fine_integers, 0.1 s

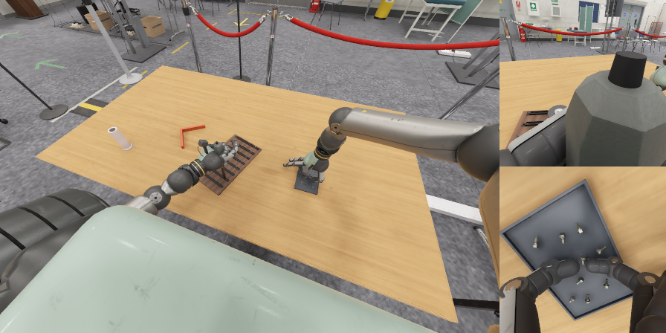R 566 -72 5, -9 9 -99, 38 92 5, 5, tips 0 -12 129, 23 102 130, 0 11 130, -23 100 132. L 508 232 170, 91 -41 0, -41 -91 -2, 0, tips 0 0 138, 23 33 50, 0 17 77, -23 33 50. Base. Head 20 55. Camera 122 27 635, 54 20 -82, 35 -94 0
56614,-7245,464,-5842,-29757,-1112,544,0,-1247,12911,2303,10189,12956,0,1067,13014,-2303,9989,13159,50784,23168,17032,19889,-4466,20052,0,0,-20,13842,2303,3266,5039,0,1694,7732,-2303,3336,4968,0,0,0,3540,9589

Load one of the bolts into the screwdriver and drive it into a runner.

56605,-7250,468,-5841,-29757,-1113,548,0,-1237,12922,2303,10219,12929,0,1019,12997,-2303,10401,12751,50741,23161,16606,19928,-4475,20020,0,0,-1677,13065,2203,-1233,2037,100,-1007,1932,-2203,-1362,1969,-12,18,1,3538,9589
